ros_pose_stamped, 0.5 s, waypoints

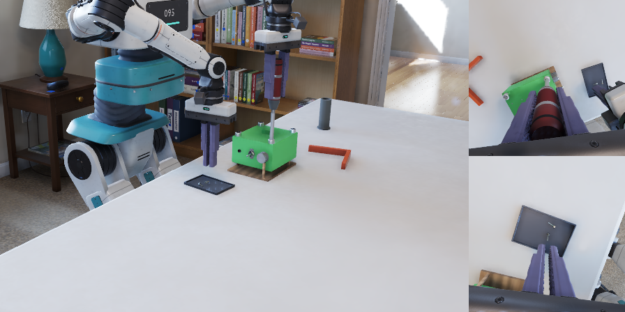R 415 -179 61, 0 1 -100, -100 -8 0, 8. L 535 -53 243, 0 0 -100, -29 -96 0, 34. Camera 1226 -1449 615, -47 81 -34, 86 51 3
right_pose: {position: {x: 0.4151, y: -0.1793, z: 0.0607}, orientation: {x: -0.737, y: 0.676, z: 0.001, w: 0.003}}
right_gripper: {position: 0.0078}
left_pose: {position: {x: 0.5347, y: -0.0531, z: 0.2428}, orientation: {x: 0.989, y: -0.148, z: -0.002, w: 0.000}}
left_gripper: {position: 0.0338}

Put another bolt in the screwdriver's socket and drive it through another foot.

right_pose: {position: {x: 0.4151, y: -0.1801, z: 0.0608}, orientation: {x: -0.740, y: 0.673, z: 0.001, w: 0.005}}
right_gripper: {position: 0.0088}
left_pose: {position: {x: 0.5353, y: -0.0533, z: 0.2397}, orientation: {x: 0.989, y: -0.150, z: -0.001, w: 0.001}}
left_gripper: {position: 0.0000}
